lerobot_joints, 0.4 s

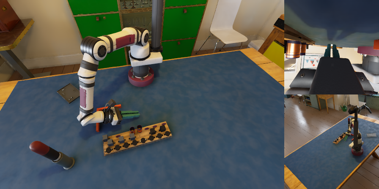R joints 41 68 85 1 102 -16, 291 -76 26, -18 87 -45, -98 -21 -1, 6. Camera 654 -95 614, -63 9 -77, 18 98 -3
{"j1.pos": 40.7, "j2.pos": 68.2, "j3.pos": 85.4, "j4.pos": 1.5, "j5.pos": 102.0, "j6.pos": -16.4, "grip.pos": 7}

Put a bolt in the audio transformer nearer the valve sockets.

{"j1.pos": 34.5, "j2.pos": 53.8, "j3.pos": 97.5, "j4.pos": 9.2, "j5.pos": 84.4, "j6.pos": -3.3, "grip.pos": 0}
